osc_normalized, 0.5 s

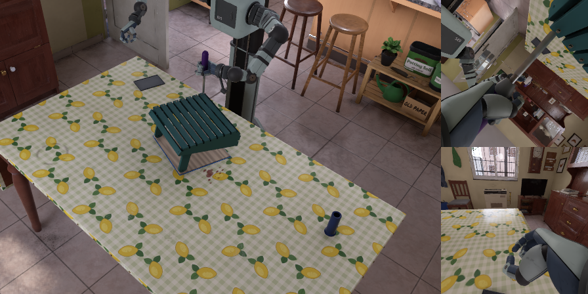R 549 -284 243, 31 62 -72, 86 -51 -7, 3, tips 15 28 90, 15 51 92, 5 37 62, -8 34 55. L 570 189 318, 76 -64 -10, 65 76 7, 0, tips 30 -53 87, 17 -30 59, 5 -29 58, -8 -27 54. Base. Camera 1823 1338 1449, -58 -44 -69, -65 75 7

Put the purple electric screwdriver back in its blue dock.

[0.000, 0.000, 0.000, 0.000, 0.000, 0.000, 0.92, 0.000, 0.000, 0.000, 0.000, 0.000, 0.000, 0.000, 0.000, 0.000, 0.000, 0.000, 0.000, -0.001, -0.001, 0.216, 0.000, 0.000, 0.000, 1.00, 0.000, 0.000, 0.000, 0.000, 0.000, 0.000, 0.000, 0.000, 0.000, 0.000, 0.000, 0.000, 0.000, 0.000, 0.000]
